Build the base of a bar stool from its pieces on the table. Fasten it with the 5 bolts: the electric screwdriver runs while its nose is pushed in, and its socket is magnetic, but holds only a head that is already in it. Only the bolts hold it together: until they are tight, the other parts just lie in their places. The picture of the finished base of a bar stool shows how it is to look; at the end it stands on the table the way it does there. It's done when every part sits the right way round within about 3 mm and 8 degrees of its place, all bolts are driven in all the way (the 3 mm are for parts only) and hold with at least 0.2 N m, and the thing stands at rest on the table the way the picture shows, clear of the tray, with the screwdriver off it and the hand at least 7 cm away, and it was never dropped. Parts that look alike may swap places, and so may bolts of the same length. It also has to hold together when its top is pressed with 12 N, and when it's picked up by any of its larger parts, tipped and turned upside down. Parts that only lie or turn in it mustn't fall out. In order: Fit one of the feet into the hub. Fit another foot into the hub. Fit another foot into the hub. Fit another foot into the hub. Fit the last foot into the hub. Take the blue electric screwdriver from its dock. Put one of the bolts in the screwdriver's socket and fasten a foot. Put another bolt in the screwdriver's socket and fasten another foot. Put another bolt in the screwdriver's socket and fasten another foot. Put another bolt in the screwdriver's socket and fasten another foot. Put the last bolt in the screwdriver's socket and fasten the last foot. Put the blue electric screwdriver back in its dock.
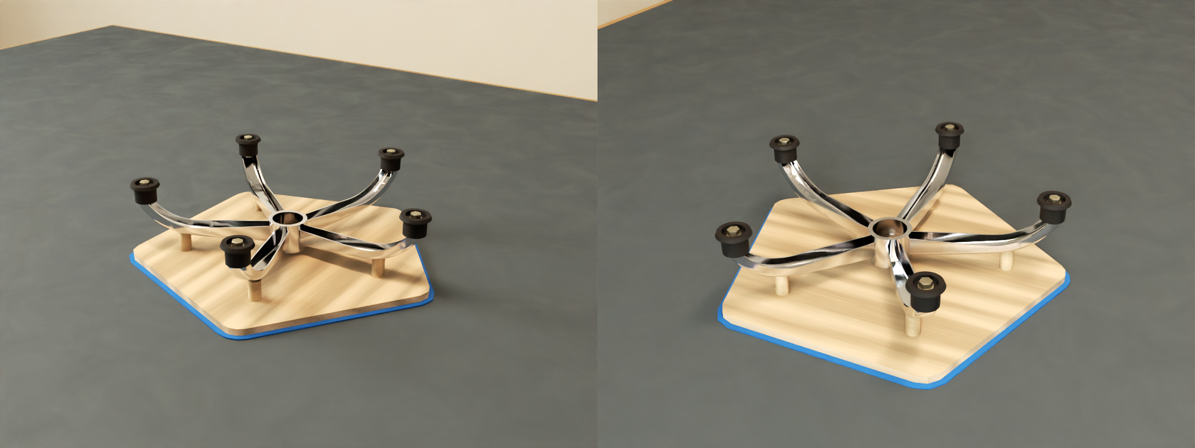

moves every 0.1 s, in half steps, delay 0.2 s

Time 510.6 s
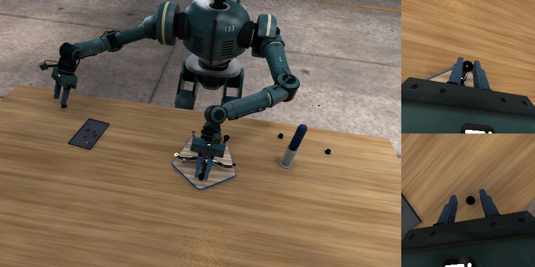C547 R357693467467587462425500566046e398670555 L509688371482569430402492517021e584646446

hold
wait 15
L502516501505500498514
hold
hold
hold
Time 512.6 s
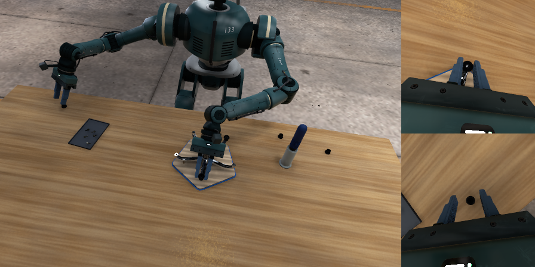C547 R357693467467587462425500566046e397670555 L509688372483570430402492517024e584648446

R502502501500500500484 L499496502
R502506501 L500494500
R504514502 L500488500
R503520504 L500482500
R502522505 L500478500
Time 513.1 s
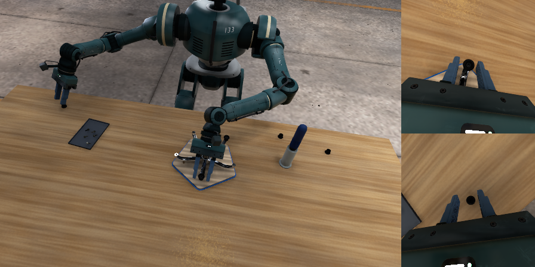C547 R357693467467587462425500566034e398670556 L509689372483571431402493517035e584648446

R501518503 L501474498
R500516500 L501476498
R500512500 L500482500
R502506501 L500490500
hold
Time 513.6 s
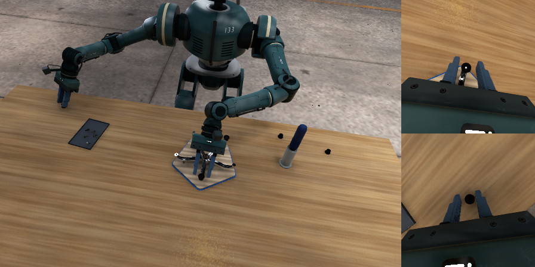C547 R358699468467587462425500566030e399672557 L509683372483571431402492517035e584645446

hold
R500500500500500500470 L500500500
hold
hold
hold
